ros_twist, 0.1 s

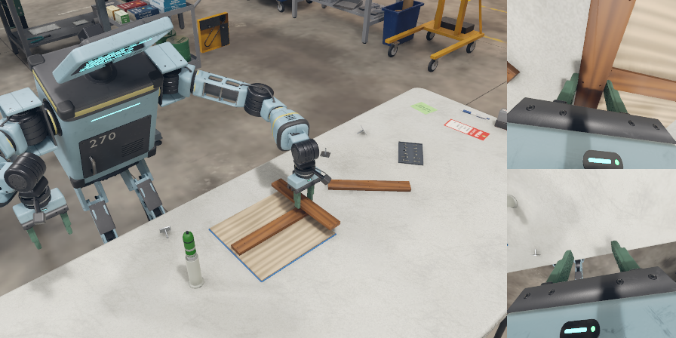R 471 -341 283, 0 0 -100, 1 -100 0, 70. L 602 419 56, 1 -1 -100, -1 -100 1, 46. Base. Camera 1487 -430 1122, -65 47 -60, 61 79 -4

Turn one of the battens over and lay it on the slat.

right_twist: {linear: {x: 0.000, y: 0.000, z: 0.000}, angular: {x: 0.00, y: 0.00, z: 0.00}}
right_gripper: {position: 0.070}
left_twist: {linear: {x: -0.004, y: -0.049, z: -0.058}, angular: {x: 0.01, y: 0.00, z: -0.03}}
left_gripper: {position: 0.036}
cmd_vel: {linear: {x: 0.000, y: 0.000}, angular: {z: 0.00}}
